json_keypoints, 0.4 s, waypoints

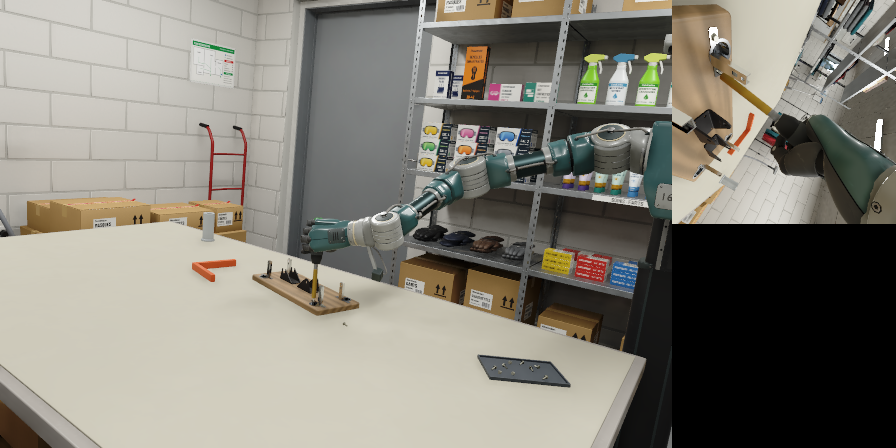R 507 -739 142, -33 -92 -23, 94 -32 -7, 0, tips 35 64 103, 20 38 67, 5 36 67, -10 33 62, -22 32 60. Base. Camera 1483 64 420, -79 -58 -18, -60 79 9
{"arm": {"points": [547.0, -629.5, 168.7, 497.9, -736.2, 142.3, 516.8, -742.7, 141.0], "thumb": [35.0, 64.0, 102.6], "index": [20.1, 37.9, 67.4], "middle": [5.5, 36.4, 67.4], "ring": [-9.7, 32.9, 62.5], "little": [-22.0, 31.8, 60.1]}, "base": [0.0, 0.0, 0.000]}

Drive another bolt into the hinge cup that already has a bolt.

{"arm": {"points": [551.1, -624.1, 167.8, 501.5, -731.5, 145.5, 520.4, -738.1, 144.0], "thumb": [34.4, 65.4, 101.7], "index": [20.9, 46.8, 56.7], "middle": [5.1, 44.3, 60.5], "ring": [-11.2, 43.0, 53.6], "little": [-21.8, 39.6, 49.7]}}
